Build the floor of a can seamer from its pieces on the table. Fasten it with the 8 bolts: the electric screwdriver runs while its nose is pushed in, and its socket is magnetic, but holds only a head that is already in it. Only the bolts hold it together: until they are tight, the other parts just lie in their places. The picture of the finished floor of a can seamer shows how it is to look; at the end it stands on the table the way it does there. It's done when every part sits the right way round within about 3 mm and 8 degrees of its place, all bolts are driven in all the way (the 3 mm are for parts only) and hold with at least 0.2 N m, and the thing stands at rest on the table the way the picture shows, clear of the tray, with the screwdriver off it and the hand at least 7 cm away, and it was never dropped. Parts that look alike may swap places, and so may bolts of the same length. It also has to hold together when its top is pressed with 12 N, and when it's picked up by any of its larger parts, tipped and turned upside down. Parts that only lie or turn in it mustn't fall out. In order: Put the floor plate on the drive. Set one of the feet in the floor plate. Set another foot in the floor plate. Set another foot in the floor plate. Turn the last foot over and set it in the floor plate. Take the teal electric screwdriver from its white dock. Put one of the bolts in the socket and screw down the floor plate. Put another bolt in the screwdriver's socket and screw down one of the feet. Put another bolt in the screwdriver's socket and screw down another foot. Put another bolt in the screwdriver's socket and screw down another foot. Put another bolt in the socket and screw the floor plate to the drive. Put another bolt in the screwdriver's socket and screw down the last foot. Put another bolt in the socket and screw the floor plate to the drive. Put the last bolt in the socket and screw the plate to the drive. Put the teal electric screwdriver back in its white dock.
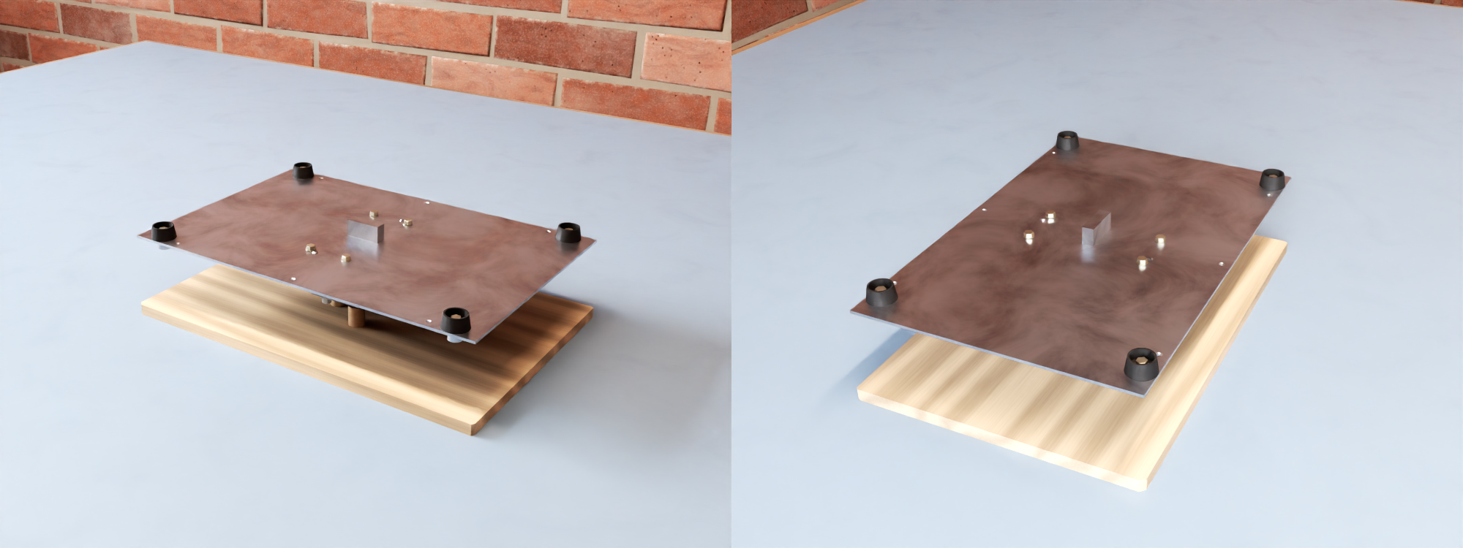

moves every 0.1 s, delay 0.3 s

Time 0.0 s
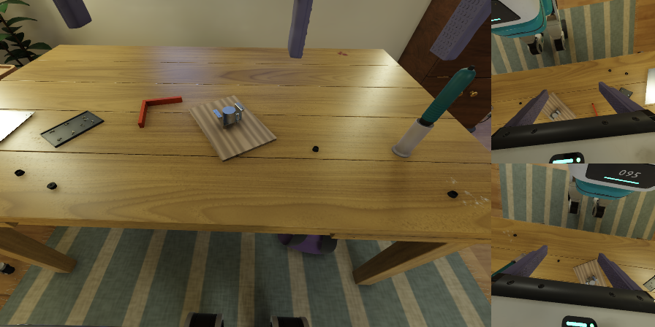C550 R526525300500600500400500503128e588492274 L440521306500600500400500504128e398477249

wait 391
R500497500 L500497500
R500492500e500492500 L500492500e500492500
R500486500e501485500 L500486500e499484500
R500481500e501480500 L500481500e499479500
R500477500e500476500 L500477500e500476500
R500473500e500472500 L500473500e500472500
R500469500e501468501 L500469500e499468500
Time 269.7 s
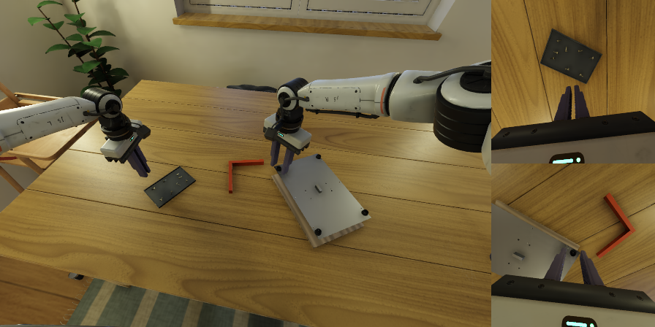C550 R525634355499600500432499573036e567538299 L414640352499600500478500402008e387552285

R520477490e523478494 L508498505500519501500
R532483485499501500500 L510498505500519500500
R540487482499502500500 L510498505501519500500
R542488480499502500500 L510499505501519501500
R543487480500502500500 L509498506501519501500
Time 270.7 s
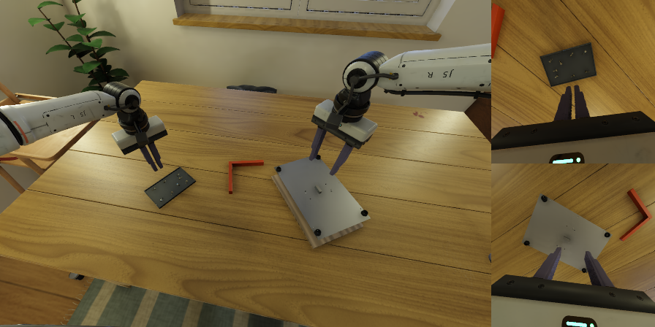C550 R555616341499600501435499576060e597523286 L423638358497600503422499438008e393552290

R545486479 L510499505501519501500
R545486480499502500500 L509498505501518500500
R545486480e528513464 L509498505501518500500
R546485480500502499500 L509499505501519500500
R546486480500502499500 L510500505501519500500
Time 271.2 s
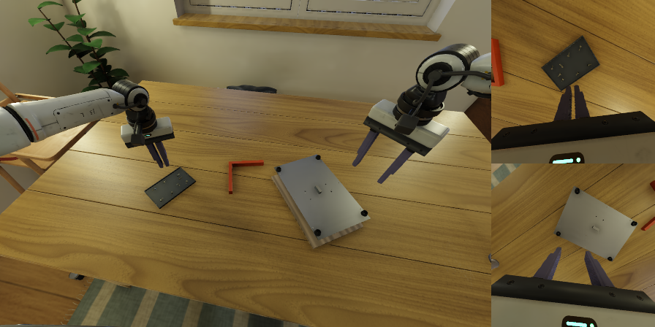C550 R580609329499600500438499578060e616521268 L428638360498600505405499470008e396552291

R545487480499502499500 L509500505501519500500
R545488479499502499500 L509501505501519500500
R546488480499502500500 L509502505501518500500
R546488480499502500500 L510504505501518500500
R545488479500502499500 L510507505501518500500
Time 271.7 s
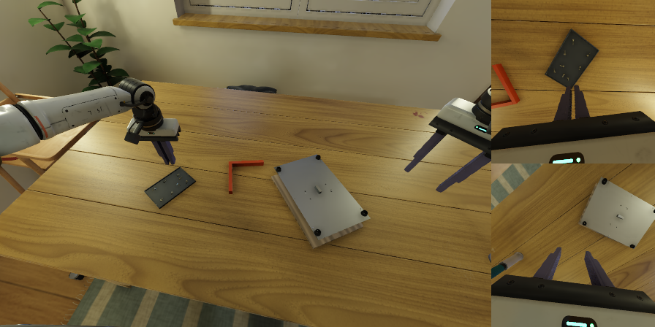C550 R607600317500600500441499581060e630529245 L433637363500600508400499509008e399552293

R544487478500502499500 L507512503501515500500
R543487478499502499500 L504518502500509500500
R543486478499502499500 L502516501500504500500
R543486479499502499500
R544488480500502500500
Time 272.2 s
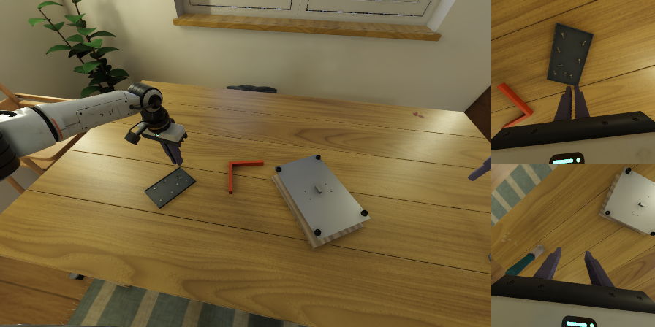C550 R629594306499600501443499582060e634535232 L437641365502600508407499536008e403554295

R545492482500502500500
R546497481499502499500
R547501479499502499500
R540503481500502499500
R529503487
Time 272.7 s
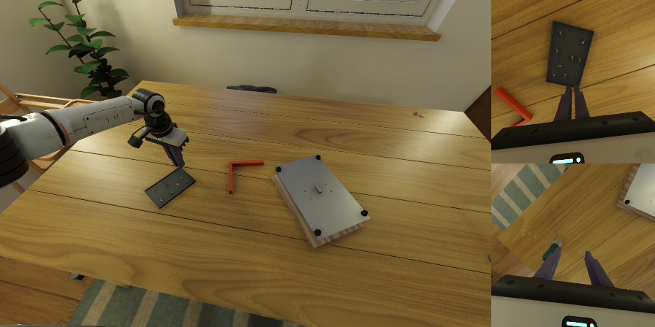C550 R653588295499600501446499584060e635539224 L438645366503600508408499538008e404557295

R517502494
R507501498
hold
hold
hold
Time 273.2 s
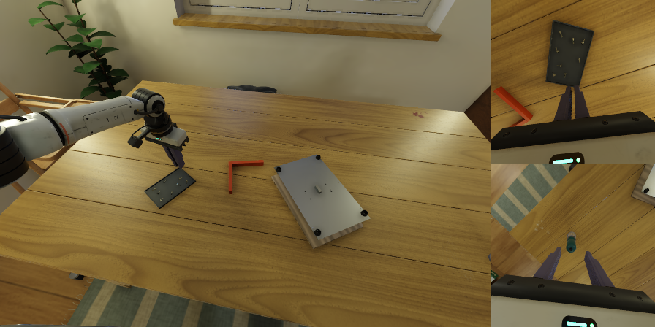C550 R669589288499600500448499586060e635540223 L438644366503600508407499538008e404557295

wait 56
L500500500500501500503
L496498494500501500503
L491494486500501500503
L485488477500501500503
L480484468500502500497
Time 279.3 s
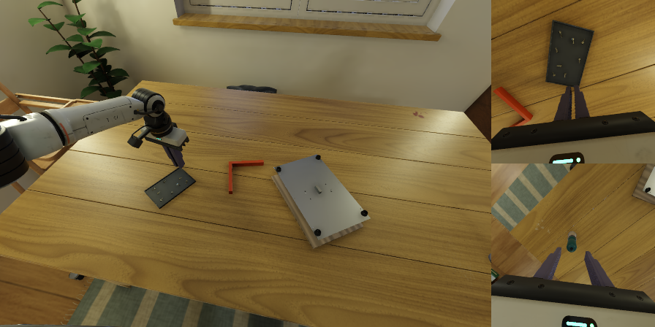C550 R669589288500600500448499586060e635540223 L438644366503600508408499538008e404557295

L478489466
L480499469499502500500
L487509478
L494516489
L499513497
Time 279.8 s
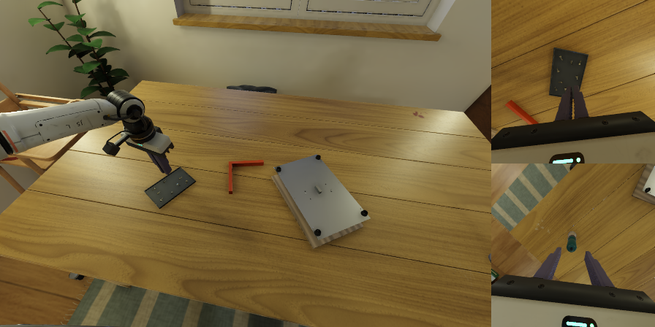C550 R669589288499600500448499586060e635540223 L429639353502600509409498541005e388552286

L500506499
L500501500
hold
hold
hold
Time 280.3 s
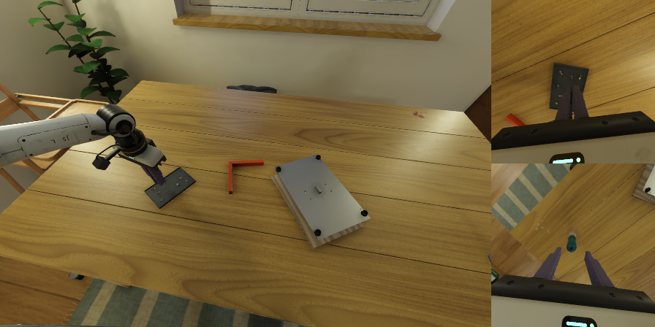C550 R669589288500600500448499586060e635540223 L426644347503600508409499542005e384554282

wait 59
R500502500 L500502499
R499509497 L498508495
R498520494 L496515492499500500500
R498532496 L497515493
R499540499 L499512495499500500500
R499544500 L499510498
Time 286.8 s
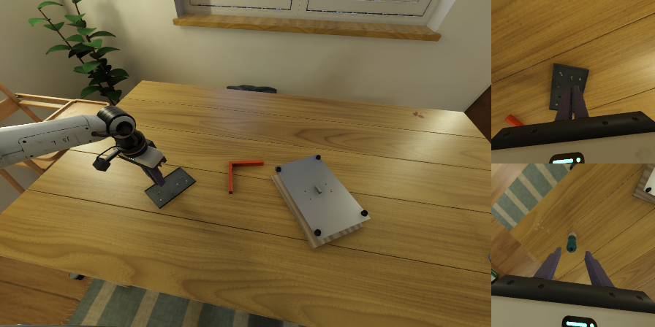C550 R669592287500600500448500586060e635542221 L425646345503600508409499542005e383555281

R499544500 L499508499500500500494
R500538500 L500505500
R501529500
R501521500
R500515501
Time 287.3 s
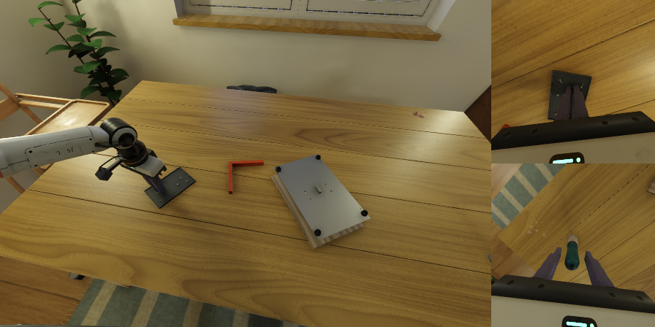C550 R668614286499600500448500586060e635543219 L424652343503600507409500542005e384557281

R500508501
hold
hold
R500499500500500500460
R500499500500500500460
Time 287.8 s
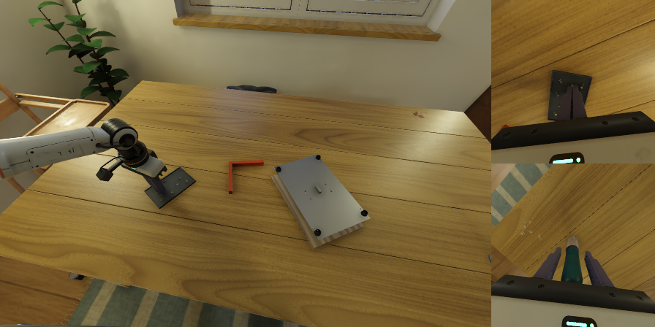C550 R669623287499600500448499586060e635543220 L424652344503600507409500542001e384557281

R500500500500500500460
R500500500500500500460
R500500500500500500468
hold
hold
hold
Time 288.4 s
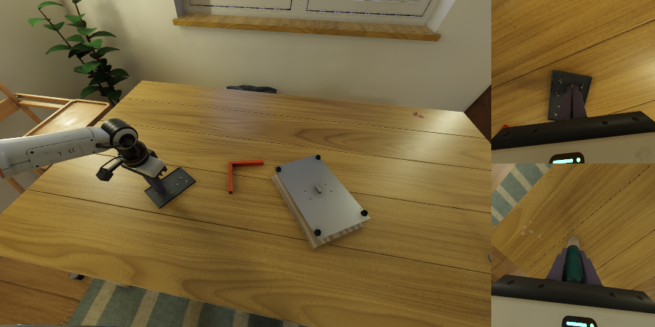C550 R669623286500600500448500586031e635543220 L424652344503600507409500542001e384557281

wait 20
R499498501 L499498500
R499491501 L499490500
R500481501 L501480500500499500500
R500472500 L505473499500495500500
R501465499 L510473497500492500500
R501458500 L516479495499488500500
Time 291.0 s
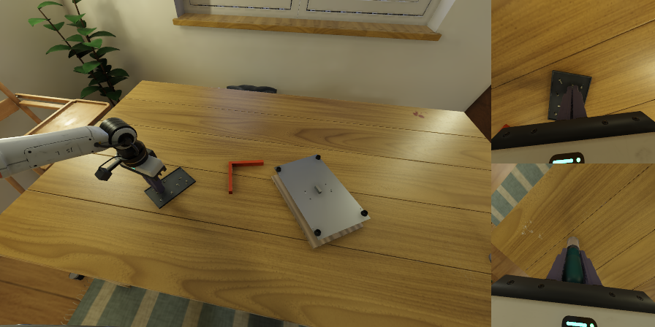C550 R669622286500600500448500586031e634543220 L424650343503600507409499542001e383556280

R500452499 L519486494499484500500
R499449500 L521493493500482500500
R496451501 L521496492500482500500
R484457504499497500500 L522499492498482500500
R470467506499494500500 L522500492497482500500
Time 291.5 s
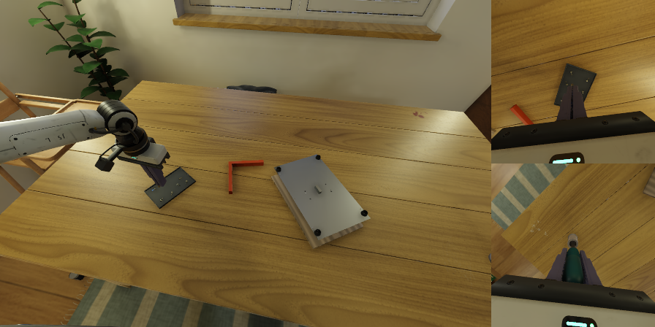C550 R669599286499600501448499586031e634542220 L432638341501600507402499521001e383552282

R458482509500491499500 L522501491495482499500e514500512
R451495510500490500500 L522500490493482499500
R447501509500490501500 L522499490492483498500
R447501509500489501500 L522500490491484497500
R448501509500489501500 L521500490490485496500
